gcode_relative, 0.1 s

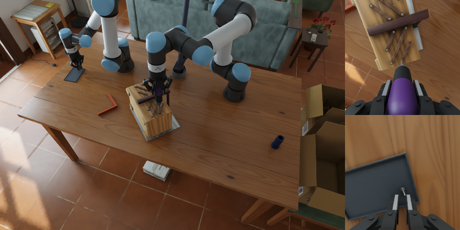R 221 -701 41, 0 0 -100, -98 18 0, 11. L 522 62 367, 0 0 -100, -50 87 0, 35. Camera 1204 376 1169, -57 -20 -80, -34 94 0

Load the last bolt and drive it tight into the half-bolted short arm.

T1 G91 G1 X-0.2 Y-1.5 Z-0.9 A0.0 B0.0 C0.5 S9.3
T2 G91 G1 X0.0 Y0.0 Z0.0 A0.0 B0.0 C0.0 S25.7
